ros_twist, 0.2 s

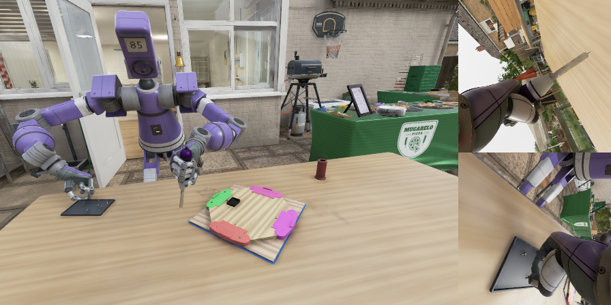R 453 -233 29, 63 29 -72, -68 66 -32, 0, tips 18 39 106, 19 49 107, 6 44 66, -10 42 59. L 714 183 201, 91 36 -21, -39 92 -10, 0, tips 35 -63 102, 20 -36 70, 6 -35 69, -9 -32 63. Base. Camera 1214 188 464, -92 17 -36, 19 98 -3

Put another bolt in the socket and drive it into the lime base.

right_twist: {linear: {x: 0.000, y: 0.000, z: 0.000}, angular: {x: 0.00, y: 0.00, z: 0.00}}
right_gripper: {position: 0.000}
right_thumb: {thumb_x: 0.000, thumb_y: 0.000, thumb_z: 0.000}
right_index: {index_x: 0.000, index_y: 0.000, index_z: 0.000}
right_middle: {middle_x: 0.000, middle_y: 0.000, middle_z: 0.000}
right_ring: {ring_x: 0.000, ring_y: 0.000, ring_z: 0.000}
left_twist: {linear: {x: 0.093, y: 0.200, z: 0.003}, angular: {x: 0.44, y: -0.16, z: 0.09}}
left_gripper: {position: 0.000}
left_thumb: {thumb_x: 0.000, thumb_y: 0.000, thumb_z: 0.000}
left_index: {index_x: 0.000, index_y: 0.000, index_z: 0.000}
left_middle: {middle_x: 0.000, middle_y: 0.000, middle_z: 0.000}
left_ring: {ring_x: 0.000, ring_y: 0.000, ring_z: 0.000}
cmd_vel: {linear: {x: 0.000, y: 0.000}, angular: {z: 0.00}}
